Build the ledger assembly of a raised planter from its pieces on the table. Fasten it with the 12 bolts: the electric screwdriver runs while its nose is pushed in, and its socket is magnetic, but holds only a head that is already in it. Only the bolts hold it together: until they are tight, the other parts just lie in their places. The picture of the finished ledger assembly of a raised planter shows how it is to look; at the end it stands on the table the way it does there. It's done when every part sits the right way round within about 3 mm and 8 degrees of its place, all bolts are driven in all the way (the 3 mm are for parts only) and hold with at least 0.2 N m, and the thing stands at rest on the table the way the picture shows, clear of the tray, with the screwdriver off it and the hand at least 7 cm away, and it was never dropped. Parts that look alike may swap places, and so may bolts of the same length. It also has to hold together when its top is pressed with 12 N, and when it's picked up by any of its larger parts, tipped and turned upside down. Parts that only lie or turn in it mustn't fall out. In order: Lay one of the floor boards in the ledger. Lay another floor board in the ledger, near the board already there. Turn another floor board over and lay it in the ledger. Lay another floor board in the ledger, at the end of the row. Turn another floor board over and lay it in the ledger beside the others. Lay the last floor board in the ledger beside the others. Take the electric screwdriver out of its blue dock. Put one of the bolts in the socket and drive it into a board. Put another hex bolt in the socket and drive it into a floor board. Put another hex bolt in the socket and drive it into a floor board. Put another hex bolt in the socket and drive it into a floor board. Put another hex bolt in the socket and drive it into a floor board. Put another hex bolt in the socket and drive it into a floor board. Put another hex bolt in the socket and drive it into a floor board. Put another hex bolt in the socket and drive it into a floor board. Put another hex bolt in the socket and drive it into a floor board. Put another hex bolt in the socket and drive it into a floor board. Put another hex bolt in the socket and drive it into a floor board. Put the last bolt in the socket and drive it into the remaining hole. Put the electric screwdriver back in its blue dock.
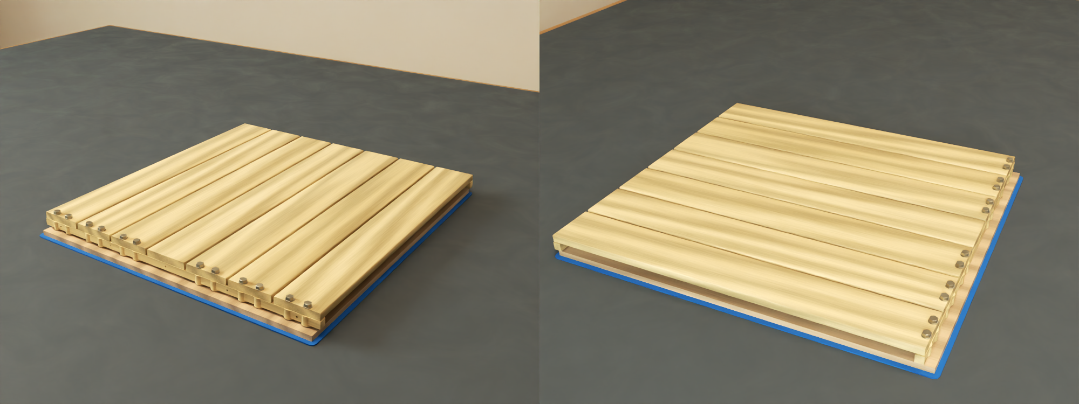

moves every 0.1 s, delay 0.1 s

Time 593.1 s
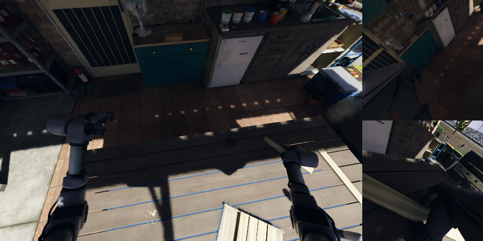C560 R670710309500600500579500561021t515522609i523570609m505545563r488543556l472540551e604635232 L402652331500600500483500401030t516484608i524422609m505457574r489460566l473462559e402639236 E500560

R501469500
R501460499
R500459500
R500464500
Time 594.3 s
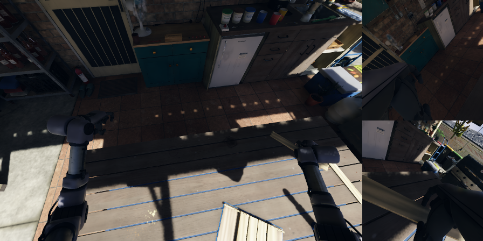C560 R667686310500600500576500565021t515522609i523570609m505545563r488543556l472540551e615629219 L402652331500600500483500401030t516484608i524422609m505457574r489460566l473462559e402639236 E500560

R459482511500483501500
R456480512500482501500
R455480513500481500500
R454480514500481500500
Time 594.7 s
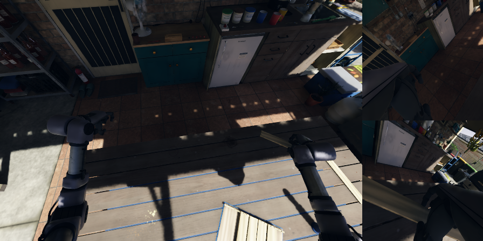C560 R651678314500600500560500580021t515522609i523570609m505545563r488543556l472540551e615629215 L402652331500600500483499401030t516484608i524422609m505457574r489460566l473462559e402639236 E500560

R453479515499481501500t504522492
R454479514499481501500
R455479514500481501500
R455480514500481501500
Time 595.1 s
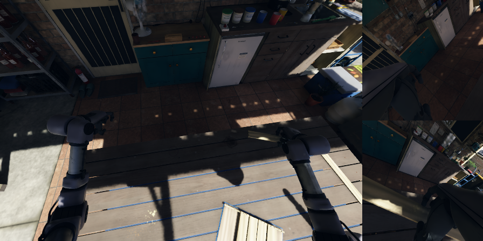C560 R631669320500600500534500594021t515522609i523571610m505545563r488543556l472540551e613631216 L402652331500600500483500401030t516484608i524422609m505457574r489460566l473462559e402639236 E500560

R455480516500481501500i498480490
R456480517500481501500
R455479516500481501500
R456479514500481500500
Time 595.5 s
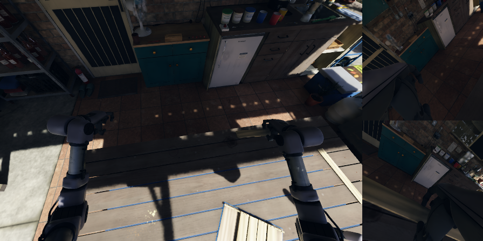C560 R611660327500600500506500600021t515522609i523571610m505545563r488543556l472540551e606636223 L402652331500600500483499401030t516484608i524422609m505457574r489460566l473462559e402639236 E500560

R460481512500483500500
R465484511499486501500
R481491506499493501500
Rt505521492
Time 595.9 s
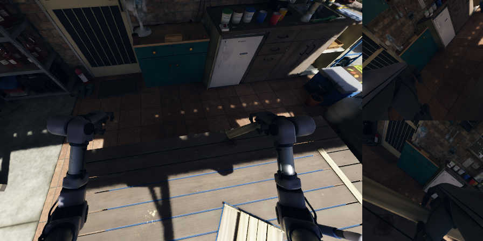C560 R595653332500600500483500598021t515522609i523571610m505545563r488543556l472540551e595639235 L402652331499600500483500401030t516484608i524422609m505457574r489460566l473462559e402639236 E500560

hold
R500500500500500500500
hold
hold
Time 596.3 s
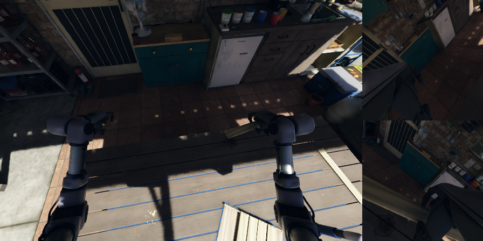C560 R594653332500600499482500598021t516522609i523571610m505545563r488543556l472540551e594639236 L402652331500600500483500401030t516484608i524422609m505457574r489460566l473462559e402639236 E500560

B495503494
B485509480
B472516463
B461522449
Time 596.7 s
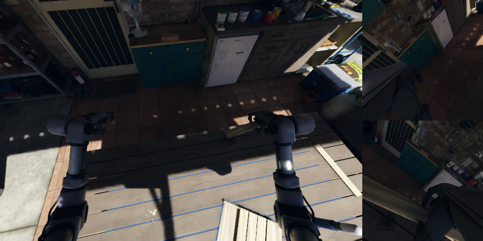C560 R595653326500600500483500599021t516522609i523571610m505545563r488543556l472540551e593640233 L402653329500600500481500402030t516484608i524422609m505457574r489460566l473462559e402640232 E500560

B454527440
B452529437
B455528440
B463522450
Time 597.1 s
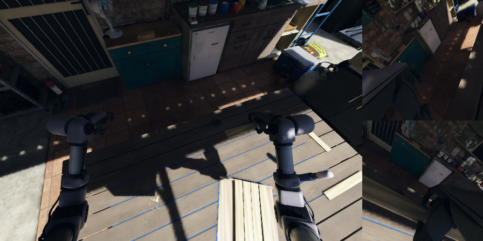C560 R600653316499600499487501599021t516522609i523570610m505545563r488543556l472540551e595639221 L407653325499600499478499402030t516484608i524422609m505457574r489460566l473462559e404639230 E500560

B473516464
B485509480
hold
hold
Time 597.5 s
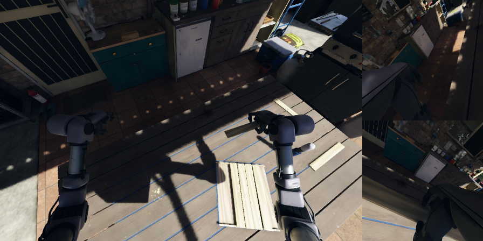C559 R596652334500600500481500598021t516522609i523570610m505545563r488543556l472540551e597638238 L404651332499600499484499401030t516484608i524422609m505457574r489460566l473462559e405638237 E500560

hold
hold
hold
hold
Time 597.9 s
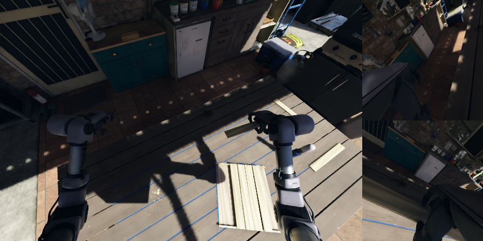C560 R600656330500600500482500598021t516522609i523570610m505545563r488543556l472540551e600642234 L408655330500600500483499401030t516484608i524422609m505457574r489460566l473462559e408642234 E500560

hold
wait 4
R501502494500504500500
R504506484499511501500
R506510478499515501500
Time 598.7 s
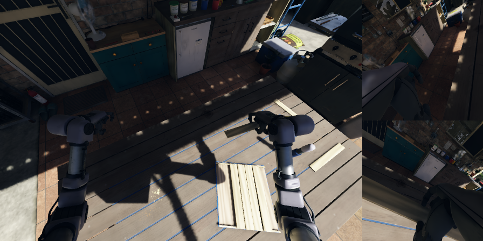C560 R601656329499600499487501599021t516522609i523570610m505545563r488543556l472540551e601643231 L408655330500600500483500402030t516484608i524422609m505457574r489460566l473462559e408642234 E500560

R508511476499517501500
R508511476498518501500
R507511476498518501500
R506511475498517501500
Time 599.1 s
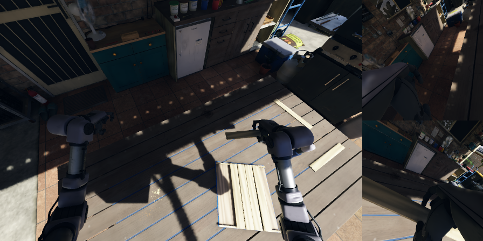C559 R600657322497600497512503599021t516522609i523570610m505545563r488543556l472540551e600642223 L404651332500600500484500401030t516484608i524422609m505457574r489460566l473462559e405638236 E500560

R507511475498517501500
R508511476499517501500
R507510474499518501500
R506509474498517501500
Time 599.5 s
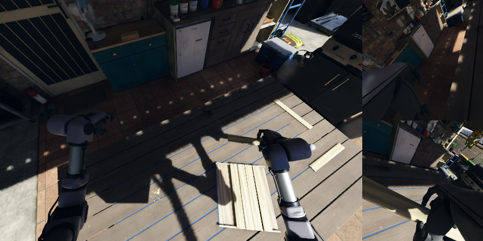C560 R607666308495600497536505593021t516522609i523570610m505545563r488543556l472540551e604646211 L408655330500600500483500402030t516484608i524422609m505457574r489460566l473462559e408642234 E500560

R507510474498517501500
R508511475498518501500t504522491
R508511474498518501500
R507510475498517501500
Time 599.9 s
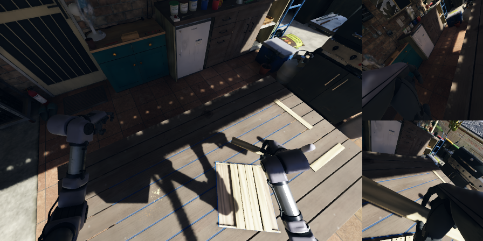C560 R610670297492600496560508580021t516522609i523570610m505545563r488543556l472540551e605646201 L408655330500600500483500402030t516484608i524422609m505457574r489460566l473462559e408642234 E500560

R508510474498517501500
R508510475498517501500
R508511475498517501500
R508511475498518501500
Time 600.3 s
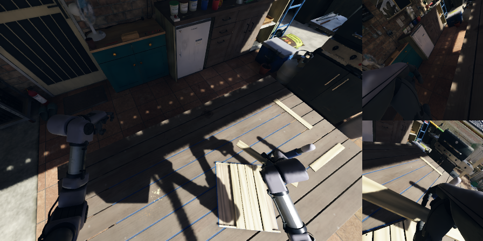C560 R613675284489599496580511559021t516522609i523571610m505545563r488543556l472540551e607643190 L408655330500600500483500401030t516484608i524422609m505457574r489460566l473462559e408642234 E500560

R508511475498518501500
R508510475498517501500
R508510475498517501500
R509510475499517501500
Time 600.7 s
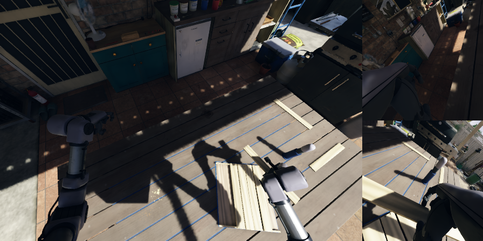C560 R616679274487599497592514538021t516522609i523571610m505545563r488543556l472540551e609640185 L408655330500600500483500401030t516484608i524422609m505457574r489460566l473462559e408642234 E500560

R508510475498517501500
R508510474498517501500
R507511475498518501500
R507512474498518501500
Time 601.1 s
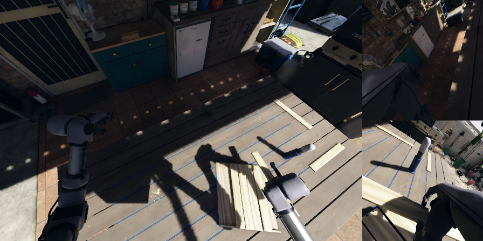C559 R616680266484599498598516510021t516522609i523571610m505545563r488543556l472540551e612629182 L404651332500600500484500401030t516484608i524422609m505457574r489460566l473462559e405638236 E500560

R507514474498518501500
R507519477499516501500
R506525481499513501500
R504529487499509501500
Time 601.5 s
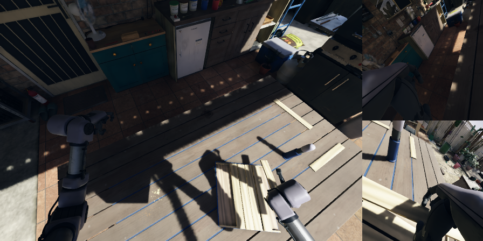C559 R619686256483599500598517486021t516522609i523571610m505545563r488543556l472540551e614626178 L404651332500600500484500401030t516484608i524422609m505457574r489460566l473462559e405638236 E500560

R502528495
R501520500
R500508501
hold
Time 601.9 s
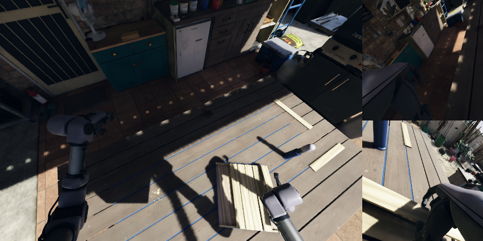C560 R624702249482598501596518477021t516522609i523570610m505545563r488543556l472540551e609636172 L408655330500600500483500401030t516484608i524422609m505457574r489460566l473462559e408642234 E500560

R500500500
hold
hold
hold
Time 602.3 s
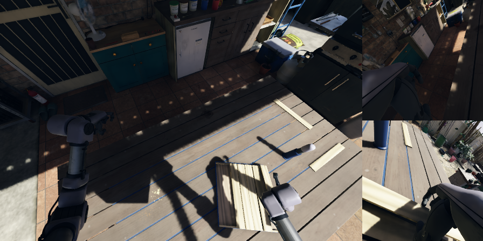C560 R624702249482598501596518478021t516522609i523571610m505545563r488543556l472540551e608637173 L408655330500600500483500401030t516484608i524422609m505457574r489460566l473462559e408642234 E500560

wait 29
R500501500501500499500
R500505499505500498500
R500509498508499498500
R500510498506499498500
R500509499504500499500
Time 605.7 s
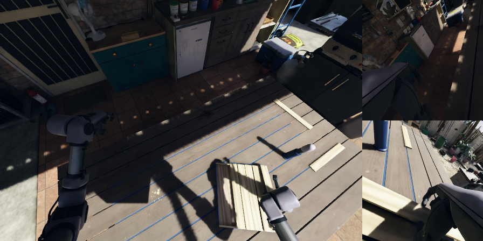C560 R624704249484598507596517479021t516522609i523570610m505545563r488543556l472540551e606636170 L408655330500600500483500401030t516484608i524422609m505457574r489460566l473462559e408642234 E500560

R499504501502500499500
hold
R500500500
hold
